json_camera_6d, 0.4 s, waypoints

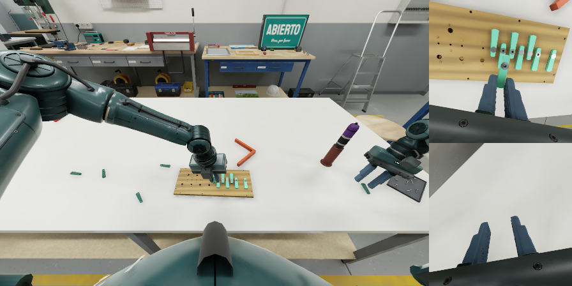R 532 135 521, -28 79 55, -84 -48 27, 32. L 0 130 540, 20 66 72, 97 -5 -23, 12. Base. Head 0 42. Camera 543, 0 -74 -67
{"right": {"position": [0.532, 0.135, 0.521], "rotation": [-0.470, 0.386, -0.794, -0.839, -0.476, 0.265], "gripper": 0.032}, "left": {"position": [0.000, 0.130, 0.540], "rotation": [0.118, -0.747, 0.655, 0.973, -0.045, -0.227], "gripper": 0.012}, "base": [0.000, 0.000, 0.000], "head": [0.003, 0.733]}

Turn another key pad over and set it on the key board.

{"right": {"position": [0.602, 0.154, 0.553], "rotation": [-0.271, 0.630, -0.727, -0.962, -0.194, 0.191], "gripper": 0.032}, "left": {"position": [-0.020, 0.146, 0.574], "rotation": [0.044, -0.678, 0.734, 0.999, 0.023, -0.039], "gripper": 0.000}, "base": [0.000, 0.000, 0.000], "head": [0.003, 0.733]}
